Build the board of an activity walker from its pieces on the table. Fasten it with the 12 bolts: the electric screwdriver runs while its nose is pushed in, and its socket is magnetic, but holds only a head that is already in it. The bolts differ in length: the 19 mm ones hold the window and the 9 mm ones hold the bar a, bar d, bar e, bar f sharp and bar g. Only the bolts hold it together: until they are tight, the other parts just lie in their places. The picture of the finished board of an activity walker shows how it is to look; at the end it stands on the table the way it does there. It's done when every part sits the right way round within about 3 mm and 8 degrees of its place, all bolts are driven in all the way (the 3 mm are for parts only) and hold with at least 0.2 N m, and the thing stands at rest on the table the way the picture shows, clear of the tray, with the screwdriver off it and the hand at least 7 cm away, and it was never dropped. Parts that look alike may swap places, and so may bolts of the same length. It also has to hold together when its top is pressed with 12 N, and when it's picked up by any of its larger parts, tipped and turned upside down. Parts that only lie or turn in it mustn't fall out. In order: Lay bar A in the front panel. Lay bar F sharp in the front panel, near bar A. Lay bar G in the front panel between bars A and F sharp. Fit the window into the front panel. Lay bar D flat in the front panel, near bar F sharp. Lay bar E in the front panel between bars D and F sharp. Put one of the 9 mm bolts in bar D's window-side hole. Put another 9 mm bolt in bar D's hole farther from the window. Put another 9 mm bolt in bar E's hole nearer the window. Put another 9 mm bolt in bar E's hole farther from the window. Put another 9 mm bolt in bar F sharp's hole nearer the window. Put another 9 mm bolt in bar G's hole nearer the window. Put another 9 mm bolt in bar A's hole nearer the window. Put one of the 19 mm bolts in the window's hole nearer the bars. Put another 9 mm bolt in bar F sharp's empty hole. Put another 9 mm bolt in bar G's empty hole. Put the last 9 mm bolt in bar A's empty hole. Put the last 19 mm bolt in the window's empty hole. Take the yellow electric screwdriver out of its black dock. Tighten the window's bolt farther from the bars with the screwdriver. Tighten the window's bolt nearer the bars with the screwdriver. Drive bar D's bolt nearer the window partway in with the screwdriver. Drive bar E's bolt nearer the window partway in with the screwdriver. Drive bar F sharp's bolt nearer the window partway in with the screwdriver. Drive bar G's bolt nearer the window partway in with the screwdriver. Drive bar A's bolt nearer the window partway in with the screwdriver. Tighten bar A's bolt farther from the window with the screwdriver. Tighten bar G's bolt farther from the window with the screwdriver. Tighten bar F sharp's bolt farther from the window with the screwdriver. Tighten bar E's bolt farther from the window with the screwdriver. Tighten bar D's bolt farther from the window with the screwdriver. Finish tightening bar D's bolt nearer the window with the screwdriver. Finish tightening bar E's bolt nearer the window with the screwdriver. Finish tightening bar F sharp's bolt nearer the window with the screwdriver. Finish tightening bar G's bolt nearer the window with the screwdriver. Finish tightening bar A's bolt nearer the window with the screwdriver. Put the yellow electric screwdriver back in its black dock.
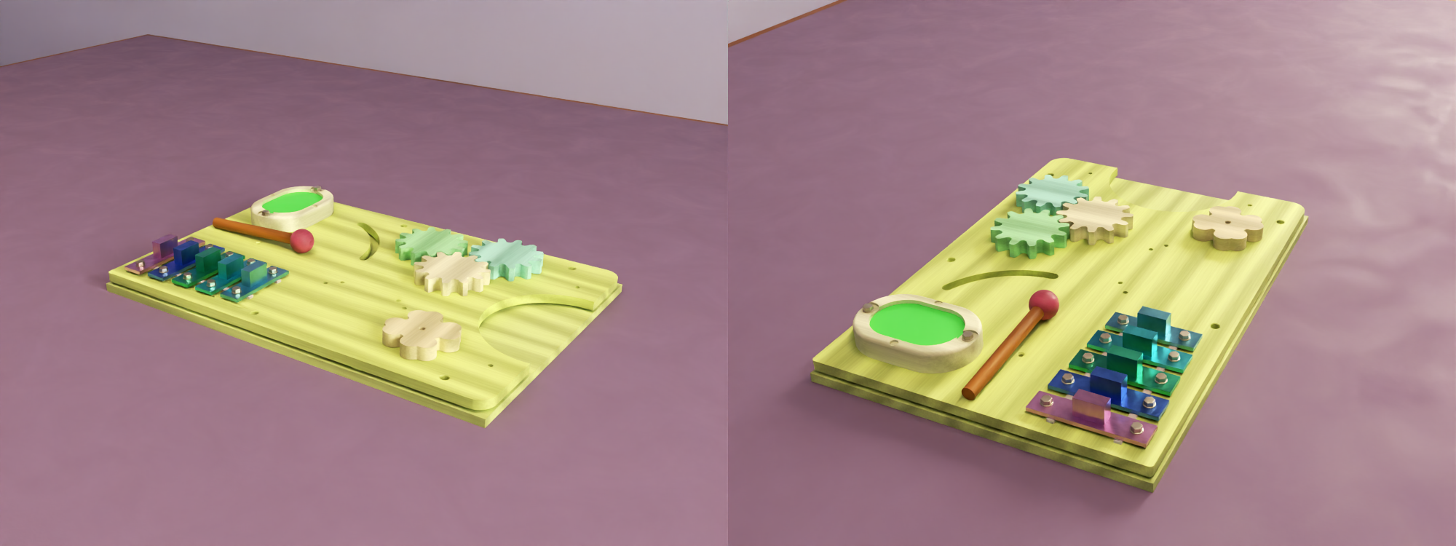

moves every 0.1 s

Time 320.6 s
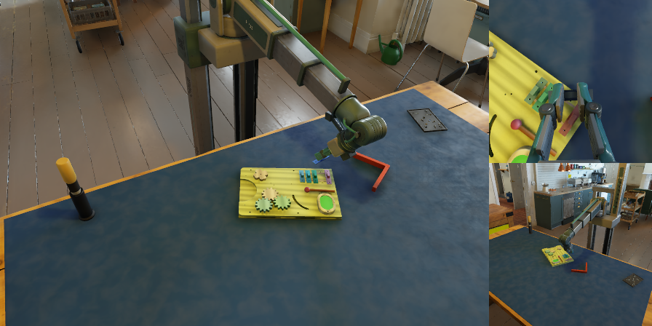C542 R560695473462580547577500564017e567644467

R502499488500455500500
R502500488500455500500
R503501488500456500500
R502502489500459500500
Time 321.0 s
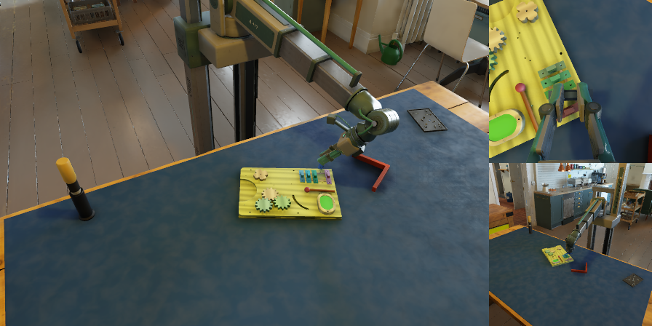C542 R560695469444580522535499594017e578644475

R502506491500465500500
R501511493500473500500
R501515496499483500500
R501515497499490500500
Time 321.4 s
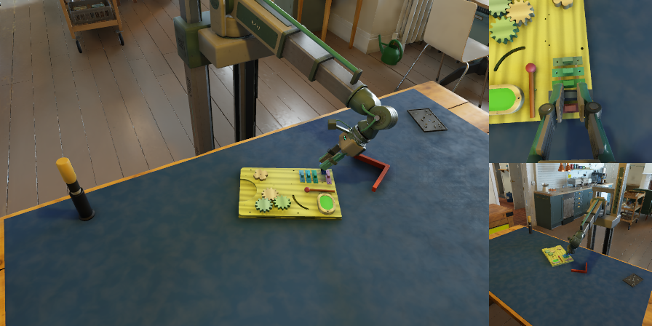C542 R561698466440580504505500600017e580646483

R500512499
R500508499
hold
hold
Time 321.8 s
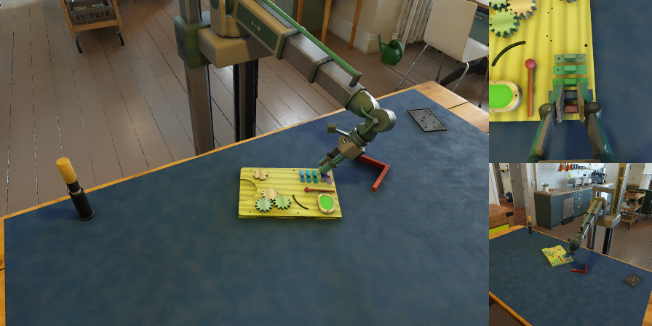C542 R561701466440580502503500600017e580649484

hold
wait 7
R500502500
R500506500501500500500
R500509499
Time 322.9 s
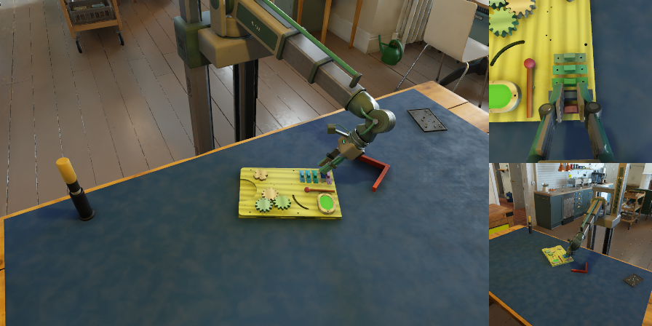C542 R561702466440580502503500600017e580650484

R500510499
R500510499
R500510500
R500509500
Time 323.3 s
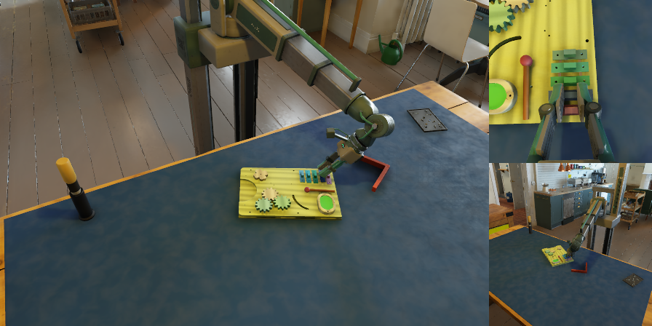C542 R561706466440580503503499600017e580653484

hold
hold
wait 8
R500501500
R500502500
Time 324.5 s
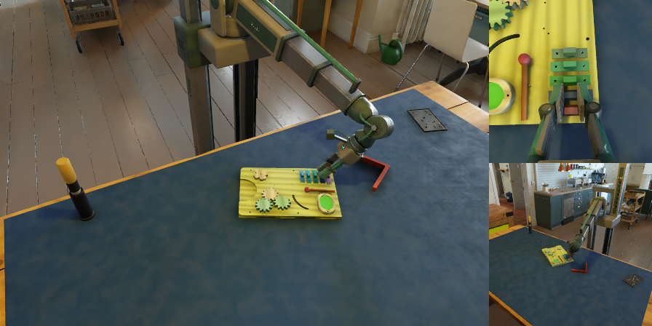C542 R561707466440580502503499600017e580654484

R500503500
hold
R500502500
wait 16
R500501500
R500501500500500500515
R500500500500500500508
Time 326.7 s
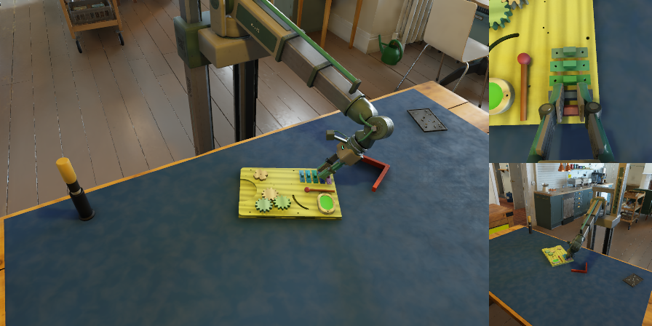C542 R561707466440580502503499600017e581655484

hold
hold
R500500500
hold
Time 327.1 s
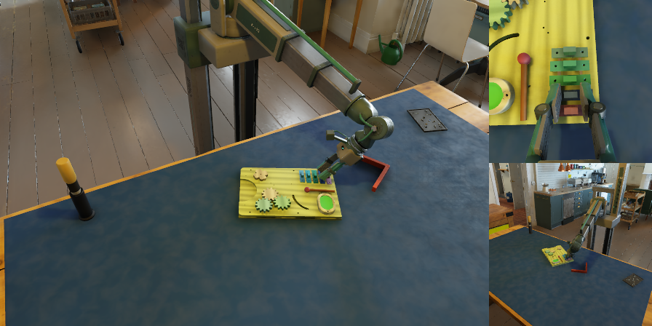C542 R561707466440580502503499600025e581655484

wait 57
R500498500
R500494500
R500487501
R501480502500499500505
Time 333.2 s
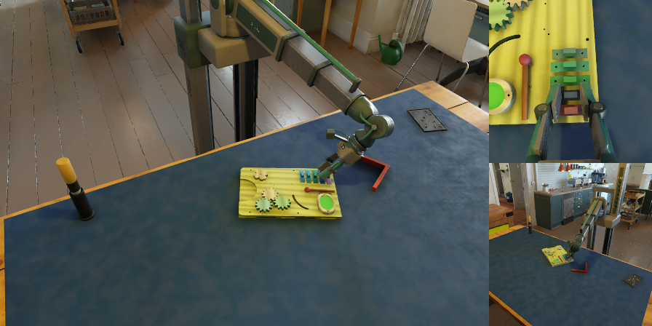C542 R561705466440580502503499600025e581653484

R506474504500498500500
R513473508500495500506
R524477515500491500500
R534483522500486500505
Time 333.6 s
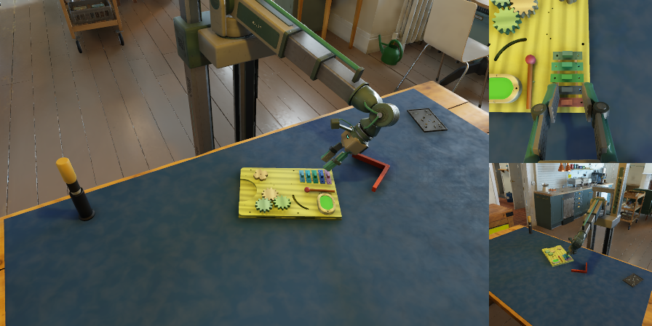C542 R565697468440580499498499600031e583646488

R544491529500482499500
R551497534500479499505
R555501538501477499500
R557502540501476499505
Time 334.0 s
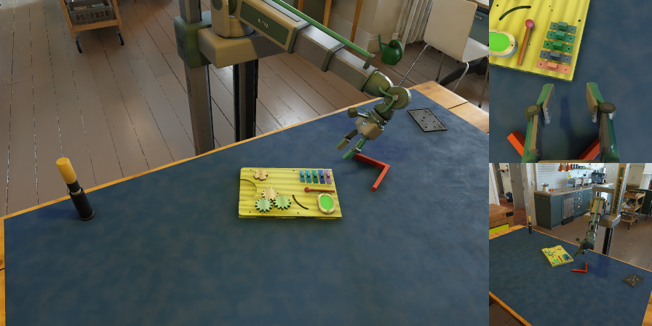C542 R581695479442580486475499597043e596643504

R556503540501476498500
R555504540501476498504
R555504541501476498500
R557503541501476499505
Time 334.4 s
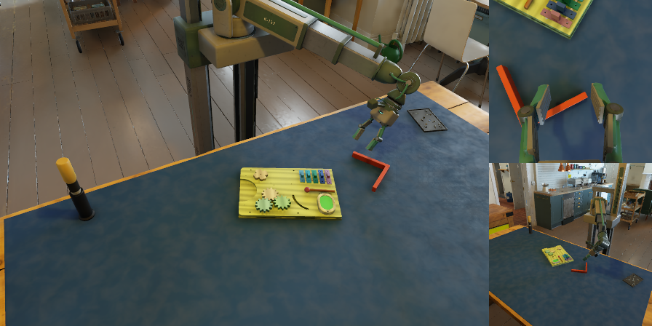C542 R600696492450581471449499586055e609644523

R558503541501476499500
R559504540501476498505
R558505540501476498500
R558505541501476498504
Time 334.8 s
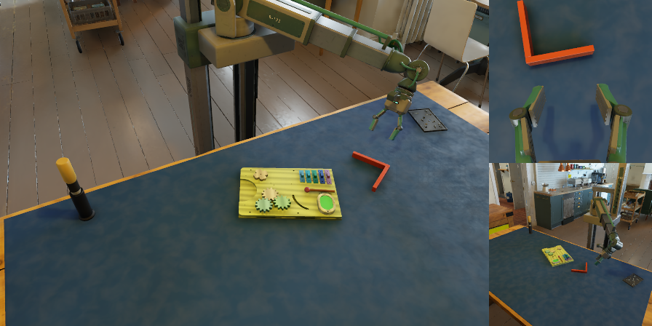C542 R618697504459582460429499570066e620645540

R558504540501476499500
R558504538501476499505
R557503538501476499500
R557503539502476499505
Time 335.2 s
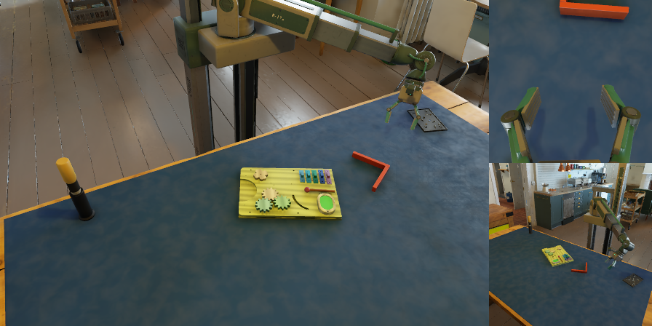C542 R640698519474583450410499544078e631646555

R557503541502476499500
R558504542502476499505
R558505541501477499500
R558505540501477499504
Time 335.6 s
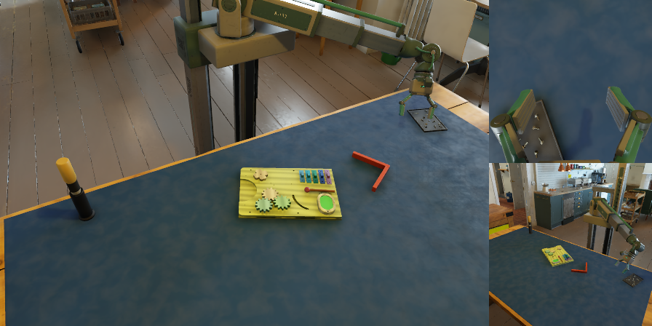C542 R660699533490584446402499518090e642646569

R553507536501478500500
R546510532502481500500
R535513525501485500500
R524515518501490499500
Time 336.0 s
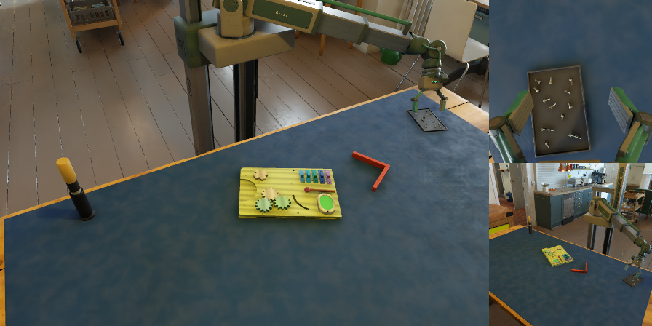C542 R676702544502584446400499495095e651649578

R513514511501494499500
R505512505
hold
hold
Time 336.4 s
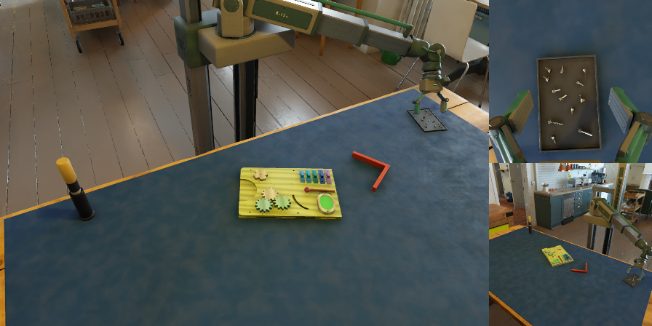C542 R680707547505585447401500489095e653652580

R500501500
hold
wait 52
R500498500
R500495500499500500493
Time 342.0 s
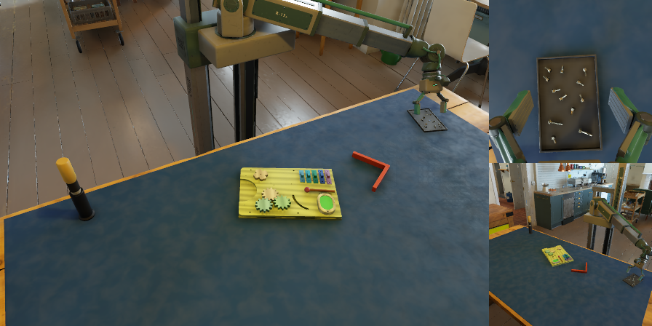C542 R680707547505585447401500489095e653652580

R501492499497500500500
R502489498495501500477
R503489495491502499500
R505490493486504498466
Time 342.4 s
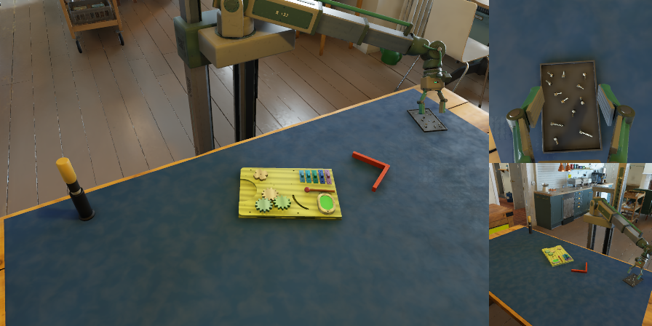C542 R680703546505581442400500491067e653651582

R506495491481505498500
R507499491478507499471
R507503490477507499500
R507505490477507499482
